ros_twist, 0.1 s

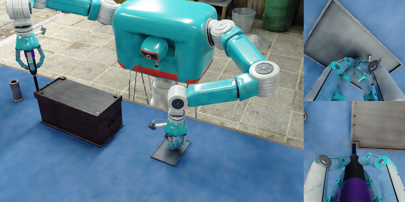R 511 -317 265, 1 1 -100, 71 70 2, 22, tips 0 -18 122, 18 0 122, 0 18 122, -18 0 122. L 428 231 17, 1 0 -100, -13 -99 0, 1, tips 0 8 125, 7 0 125, 0 -7 125, -6 0 125. Base. Camera 1286 547 837, -75 -36 -56, -43 90 0

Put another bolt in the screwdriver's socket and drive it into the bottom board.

right_twist: {linear: {x: -0.001, y: 0.004, z: -0.002}, angular: {x: 0.00, y: 0.00, z: 0.00}}
right_gripper: {position: 0.007}
right_thumb: {thumb_x: 0.000, thumb_y: 0.000, thumb_z: 0.000}
right_index: {index_x: 0.000, index_y: 0.000, index_z: 0.000}
right_middle: {middle_x: 0.000, middle_y: 0.000, middle_z: 0.000}
right_ring: {ring_x: 0.000, ring_y: 0.000, ring_z: 0.000}
left_twist: {linear: {x: 0.006, y: -0.001, z: 0.022}, angular: {x: 0.00, y: 0.00, z: 0.00}}
left_gripper: {position: 0.001}
left_thumb: {thumb_x: 0.000, thumb_y: -0.051, thumb_z: -0.036}
left_index: {index_x: -0.075, index_y: 0.000, index_z: -0.056}
left_middle: {middle_x: 0.000, middle_y: 0.072, middle_z: -0.057}
left_ring: {ring_x: 0.073, ring_y: 0.000, ring_z: -0.058}
cmd_vel: {linear: {x: 0.000, y: 0.000}, angular: {z: 0.00}}
